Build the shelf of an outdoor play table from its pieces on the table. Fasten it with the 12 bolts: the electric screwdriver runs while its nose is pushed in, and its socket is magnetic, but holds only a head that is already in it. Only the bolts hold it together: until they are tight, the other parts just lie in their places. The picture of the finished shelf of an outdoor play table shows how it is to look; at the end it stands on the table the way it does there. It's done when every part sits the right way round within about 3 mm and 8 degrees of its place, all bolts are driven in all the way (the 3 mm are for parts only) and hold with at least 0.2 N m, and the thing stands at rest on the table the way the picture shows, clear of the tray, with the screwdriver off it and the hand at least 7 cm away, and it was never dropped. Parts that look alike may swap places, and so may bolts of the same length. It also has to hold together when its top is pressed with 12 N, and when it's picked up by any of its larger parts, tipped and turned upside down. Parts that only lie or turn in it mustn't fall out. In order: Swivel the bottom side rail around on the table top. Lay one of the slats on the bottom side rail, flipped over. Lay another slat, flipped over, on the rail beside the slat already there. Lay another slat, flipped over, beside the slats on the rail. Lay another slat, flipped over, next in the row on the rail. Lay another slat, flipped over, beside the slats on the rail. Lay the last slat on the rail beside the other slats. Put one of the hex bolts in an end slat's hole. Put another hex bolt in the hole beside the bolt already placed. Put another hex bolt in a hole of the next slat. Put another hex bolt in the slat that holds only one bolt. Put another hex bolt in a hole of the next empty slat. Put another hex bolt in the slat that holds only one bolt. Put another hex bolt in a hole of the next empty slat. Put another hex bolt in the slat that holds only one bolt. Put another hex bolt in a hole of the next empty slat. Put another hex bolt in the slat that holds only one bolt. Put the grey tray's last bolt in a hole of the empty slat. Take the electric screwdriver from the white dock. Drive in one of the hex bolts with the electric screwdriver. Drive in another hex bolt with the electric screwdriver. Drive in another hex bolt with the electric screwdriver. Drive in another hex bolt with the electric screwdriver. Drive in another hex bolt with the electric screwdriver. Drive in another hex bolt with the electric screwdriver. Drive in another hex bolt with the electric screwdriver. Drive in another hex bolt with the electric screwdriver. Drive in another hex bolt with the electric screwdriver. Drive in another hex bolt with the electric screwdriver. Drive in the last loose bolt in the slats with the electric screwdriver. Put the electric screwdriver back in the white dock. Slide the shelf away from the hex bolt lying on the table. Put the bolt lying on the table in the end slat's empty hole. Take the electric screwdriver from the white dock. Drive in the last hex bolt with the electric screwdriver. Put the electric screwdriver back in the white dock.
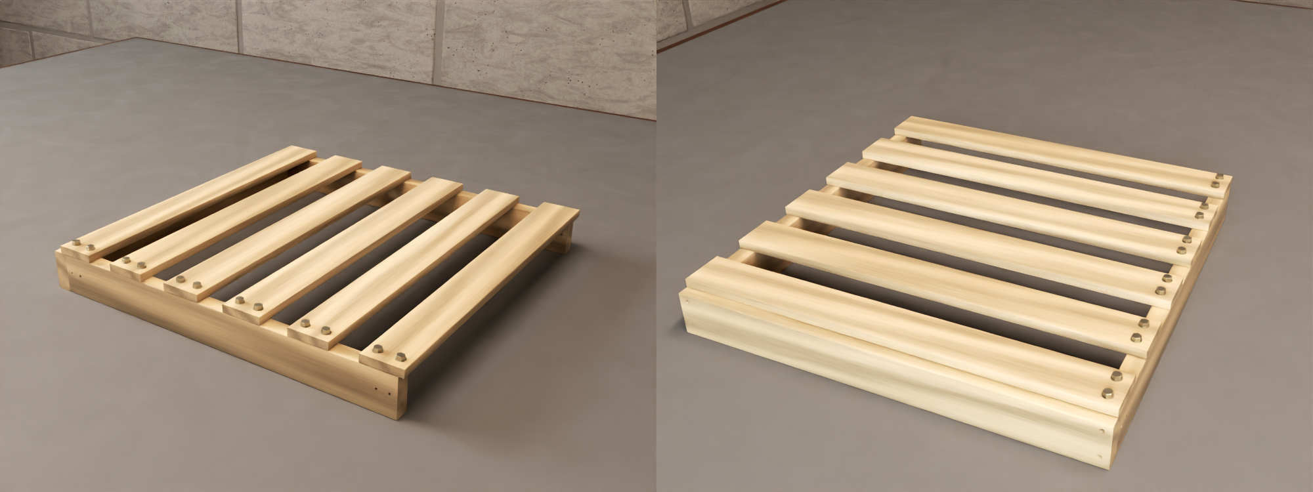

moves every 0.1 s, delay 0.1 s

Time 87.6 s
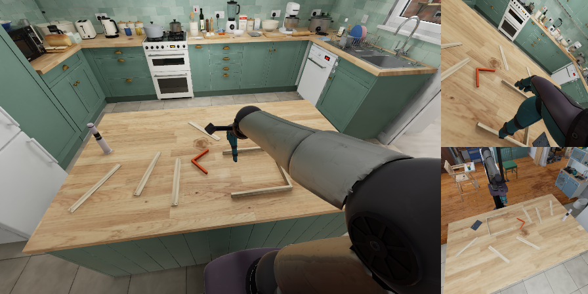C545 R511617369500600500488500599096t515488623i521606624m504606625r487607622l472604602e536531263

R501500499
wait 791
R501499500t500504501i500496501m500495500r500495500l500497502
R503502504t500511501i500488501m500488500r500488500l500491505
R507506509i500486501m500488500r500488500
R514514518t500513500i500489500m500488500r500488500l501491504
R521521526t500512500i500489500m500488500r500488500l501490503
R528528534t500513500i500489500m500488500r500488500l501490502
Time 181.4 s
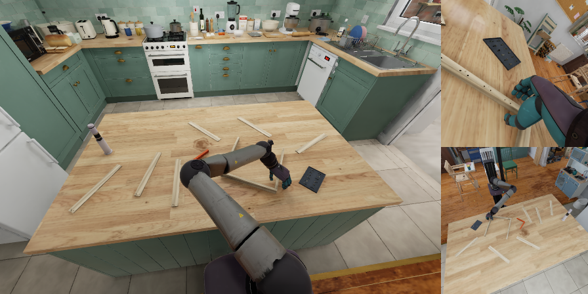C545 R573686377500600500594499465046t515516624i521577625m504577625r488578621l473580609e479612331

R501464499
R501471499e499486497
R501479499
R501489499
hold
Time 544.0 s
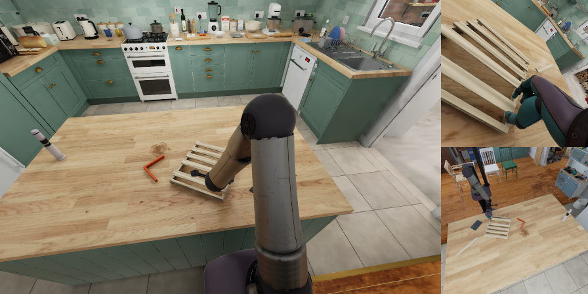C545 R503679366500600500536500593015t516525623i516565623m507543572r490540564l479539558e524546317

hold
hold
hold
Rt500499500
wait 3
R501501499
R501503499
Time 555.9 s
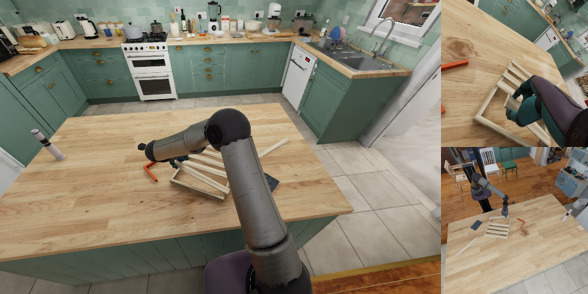C545 R447668386501600500535500594013t516526624i515565625m507545564r490543557l478542551e502564326

R495523501t500507498
R496519501
R497518501
R497518501
R498518500
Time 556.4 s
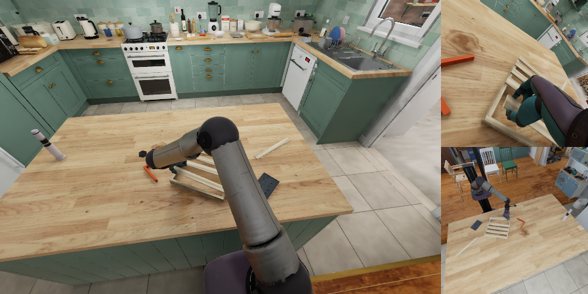C545 R444677387501600500535500594014t516526624i515565625m507545564r490543557l478542551e498570328

R498517500
R498516500
R498514500
R497510501
R497506501
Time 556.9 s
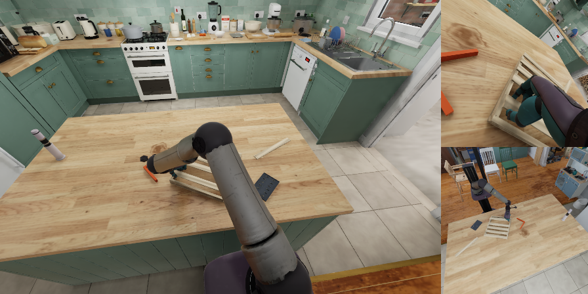C545 R443686387501600500535500594014t515526624i515565625m507545564r490543557l478542551e494576330

R497502501
hold
hold
hold
hold
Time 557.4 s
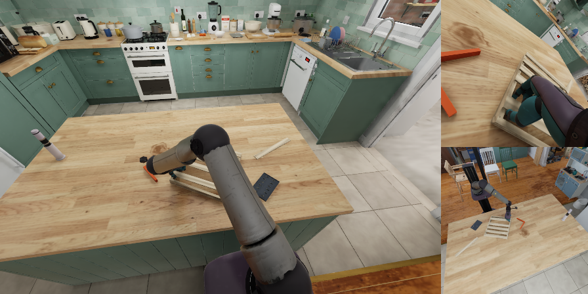C545 R441687388501600500535500594014t515526624i515565625m507545564r490543557l478542551e494577330

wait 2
Rt500506499i500494499
Rt500502500i500498500
Rt500499500i500501500
Rt500497500i500503500
Rt500495500i500505500
Rt500490500i500511500m500499505r500499502l500499501
Rt500493500i500509500m500500506r500498507l501498505
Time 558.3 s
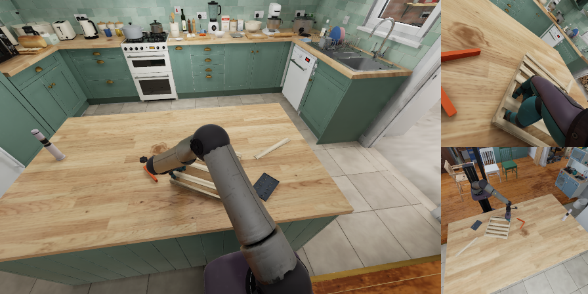C545 R441687388500600500535500594023t515520624i515572626m507544565r490542557l478541552e494577330

Rt500496500m499500506r500498506l500499504
Rm499500505l500499503
Rm500499504r500500502l500500502
Rr500500502
Rt500498501r500500502l500500502
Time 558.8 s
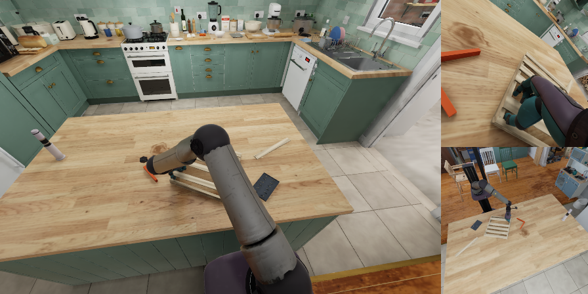C545 R441687388500600500535500594028t515517624i515578626m506543573r490540564l478540557e494577330

Rm500500501r500500502l500500502
hold
Rl501499502
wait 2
Rt500497500
hold
R500496499
R502491498t500501500i500498500e504497501
R506485497t500506499i500493499m500500499r500500499l500500499
R515483495t501513498i501488498m500500497r500500497l500500497
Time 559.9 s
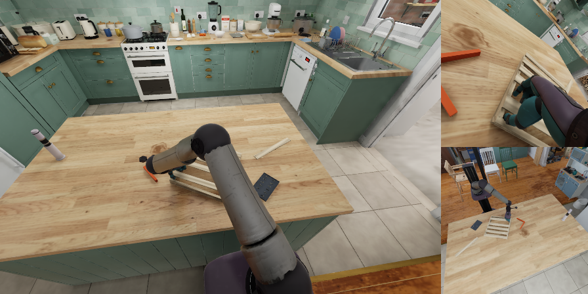C545 R442685387500600500535500594026t515518625i515575625m506543574r490540566l479539560e495575330

R526485491t500500499i500501500m500501500r500500501l500501500
R537489486t500496501i500504501m500500501r500500501l500500501
R547493482r500500502
R551497480i500502500e525474490
R551499480t500499500
